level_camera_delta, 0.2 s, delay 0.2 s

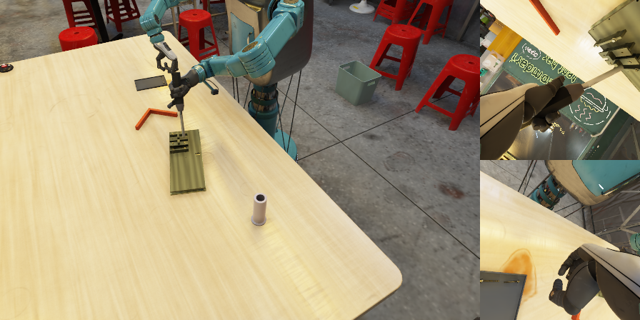R -340 749 1316, -30 93 -21, 93 24 -28, 3, tips 17 34 106, 18 60 108, 6 43 74. L -223 622 926, -9 -8 -99, 98 -19 -8, 0, tips 67 -95 78, 21 -32 72, 5 -29 60. Base. Camera 833, 0 71 71, 100 -1 0

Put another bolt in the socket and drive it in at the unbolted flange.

R487511514514474482501t500500500i500500500m500500500 L500499500500500500500t498500502i500500493m500494497 B500500500
